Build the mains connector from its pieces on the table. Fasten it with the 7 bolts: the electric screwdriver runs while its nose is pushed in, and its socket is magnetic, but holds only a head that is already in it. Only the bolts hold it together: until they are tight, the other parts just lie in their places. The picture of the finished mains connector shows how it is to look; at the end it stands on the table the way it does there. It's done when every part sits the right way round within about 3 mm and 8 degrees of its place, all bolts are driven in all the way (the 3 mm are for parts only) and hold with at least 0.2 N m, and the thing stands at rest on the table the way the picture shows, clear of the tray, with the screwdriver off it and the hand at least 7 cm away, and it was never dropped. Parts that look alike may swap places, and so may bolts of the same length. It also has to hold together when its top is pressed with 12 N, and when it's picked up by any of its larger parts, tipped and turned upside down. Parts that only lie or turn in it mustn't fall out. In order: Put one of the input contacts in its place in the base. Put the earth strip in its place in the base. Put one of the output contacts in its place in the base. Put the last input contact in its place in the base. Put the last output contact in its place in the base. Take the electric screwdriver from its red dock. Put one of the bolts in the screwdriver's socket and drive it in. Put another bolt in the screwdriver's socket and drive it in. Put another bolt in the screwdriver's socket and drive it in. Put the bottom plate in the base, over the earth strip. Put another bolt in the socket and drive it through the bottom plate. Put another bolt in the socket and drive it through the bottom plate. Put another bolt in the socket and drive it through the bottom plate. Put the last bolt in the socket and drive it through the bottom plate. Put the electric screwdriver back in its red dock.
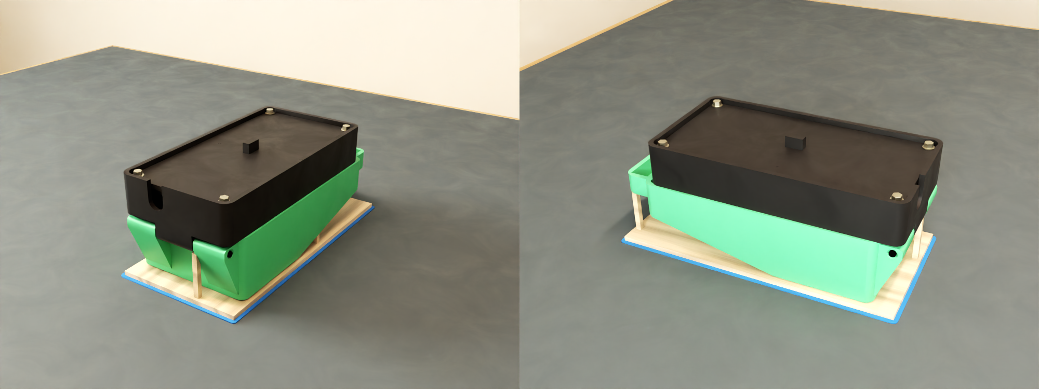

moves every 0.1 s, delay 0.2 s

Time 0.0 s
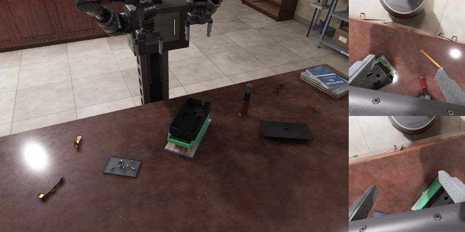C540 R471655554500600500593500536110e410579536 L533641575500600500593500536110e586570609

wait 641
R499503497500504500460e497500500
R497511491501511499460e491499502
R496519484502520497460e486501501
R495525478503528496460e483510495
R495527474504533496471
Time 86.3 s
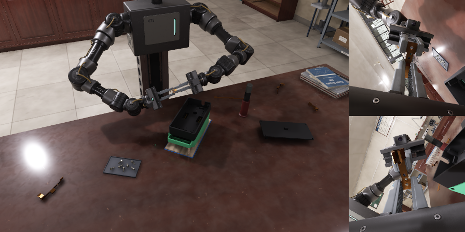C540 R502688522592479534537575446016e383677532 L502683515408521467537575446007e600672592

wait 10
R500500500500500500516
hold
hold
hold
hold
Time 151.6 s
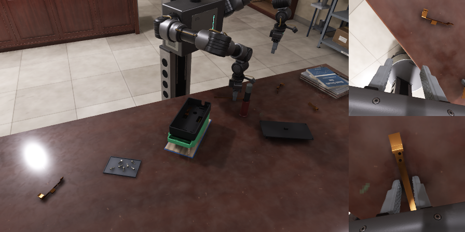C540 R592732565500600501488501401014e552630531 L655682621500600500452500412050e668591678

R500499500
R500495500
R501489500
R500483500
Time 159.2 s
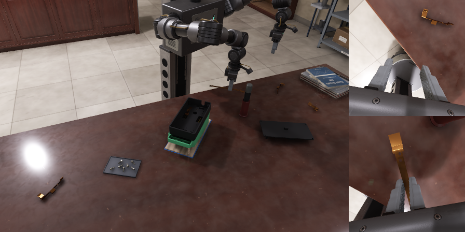C540 R579707556496600499465498407010e536611522 L655682621500600500452500412050e668591678

R470475461499521505500e464470494
R470476460499521505500
R471479460499522504500
R472481461499522504500e467488493
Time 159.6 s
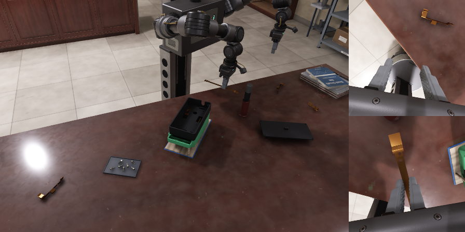C540 R567697542490600500440494420010e521600519 L655682621500600500452500412050e668592678

R471484461499522504500e470483499
R470485462498523504500
R468486462498523503500
R467486462498523503500e469496496
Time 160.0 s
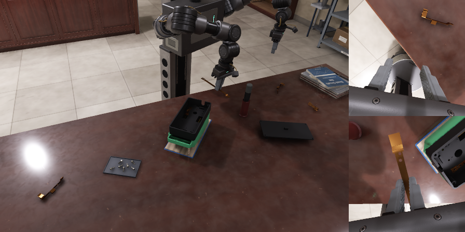C540 R555690526486599503419490442010e508595517 L655682621500600500452500412050e668592678

R466490462499524503500
R467493463499525502500
R467497463498525501500
R467501463497525501500
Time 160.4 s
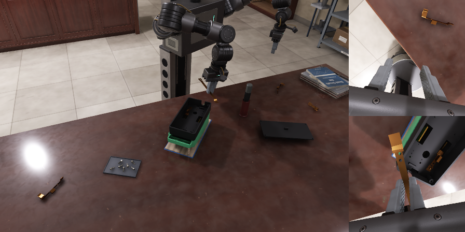C540 R542685511483598506405486472010e495595515 L655682621500600500452500412050e668592678

R467506464497526499500e471509495
R468513466497527497500
R472522470495526493500
R478531476493524491500
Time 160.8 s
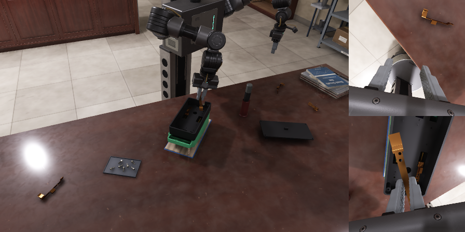C540 R530686496487599509401486507010e483599513 L655682621500600500452500412050e668591678

R487537485494518491500
R494537493496511494500
R500531498498505497500
R502522500
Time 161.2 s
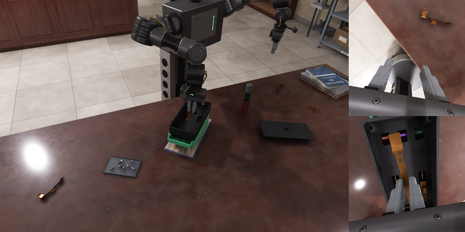C540 R522698488499600504407498536010e470610510 L655682621500600500452500412050e668591678

R502511501
hold
hold
hold
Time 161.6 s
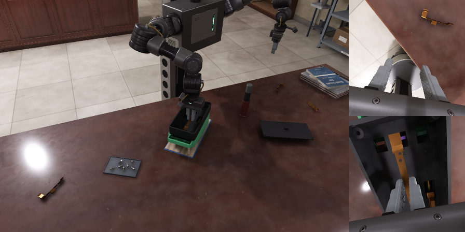C540 R522706488501600503408500539010e470614509 L655682621500600500452500412050e668591678

R500500500
hold
hold
hold
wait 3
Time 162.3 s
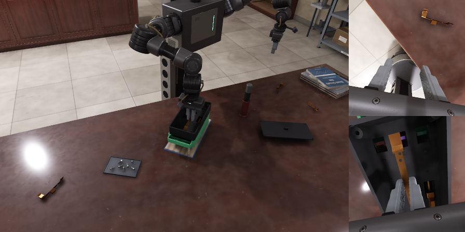C540 R522706488501600503408500539010e470614509 L655682621500600500452500412050e668591678

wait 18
R499500501
R498502501499501500500
R497503502
R497504502
R498505501
R499506501
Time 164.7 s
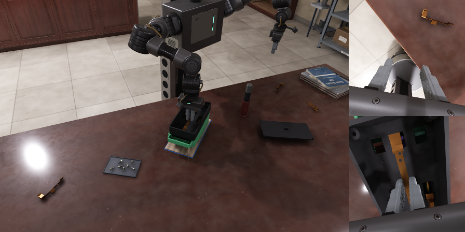C540 R521707488501600502408500540010e468614509 L655682621500600500452500412050e668591678

R500506501e498508498
R500505500
R500505500
R499504500e498507499
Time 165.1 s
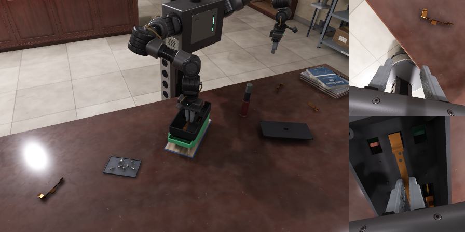C540 R521710489501600502408500540010e468617509 L655682621500600500452500412050e668591677

R500503500
R500503499
R501502499
R500502500
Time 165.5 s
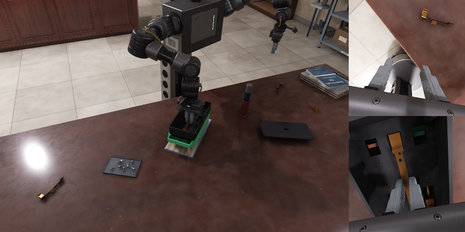C540 R521711488501600502408500540010e468619508 L655682621500600500452500412050e668591677

R499503500
R499503500
R500503500
R500500500
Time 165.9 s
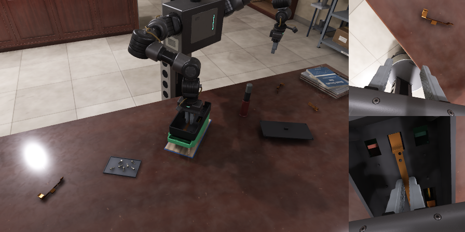C540 R521712488501600502408500540010e468619508 L655682621500600500452500412050e668591677

hold
hold
hold
hold
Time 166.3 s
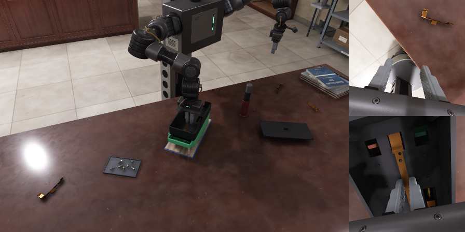C540 R521712488501600502408500540010e468619508 L655682621500600500452500412050e668591677

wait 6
R499501501
R499502501500500500515
R499502501500500500507
hold
hold
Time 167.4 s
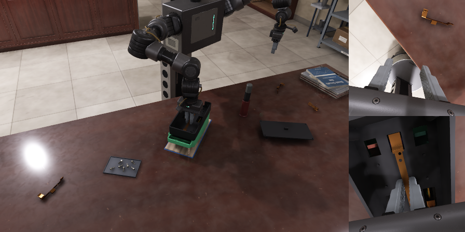C540 R521712488501600502408500539012e468619508 L655682621500600500452500412050e668591677

R499502500
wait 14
R500501499
R500499500
R501497501
R502496505
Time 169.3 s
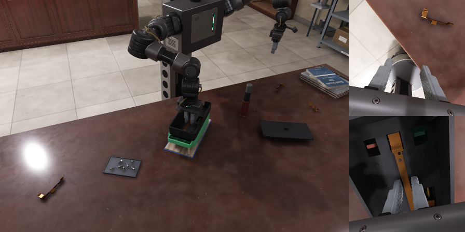C540 R521712488501600502408500540017e468619508 L655682621500600500452500412050e668591677

R504496509
R504498511
R504499509
R502500505
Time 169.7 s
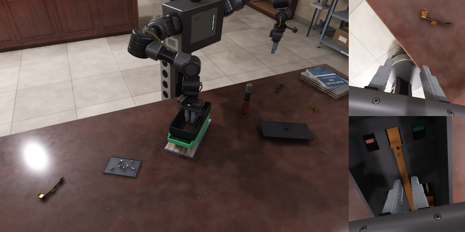C540 R522711491501600502408500540017e468619508 L655682621500600500452500412050e668591677

hold
hold
R500500500500500500483
hold
hold
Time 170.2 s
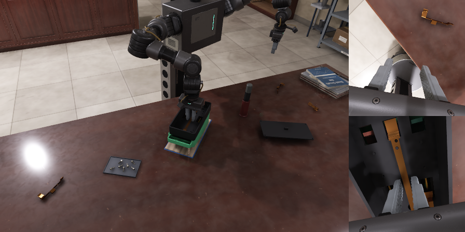C540 R522711493501600502408500540017e468619508 L655682621500600500452500412050e668591677

hold
hold
R500502500
R500504500
R499504500
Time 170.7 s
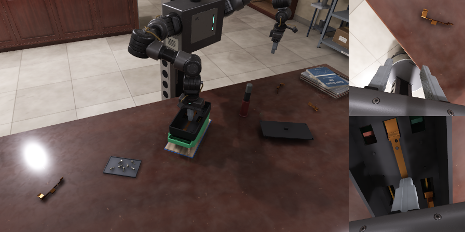C540 R522711493501600502408500540000e468619508 L655682621500600500452500412050e668591677

R498504500
R500504499
R501504499
R499504499
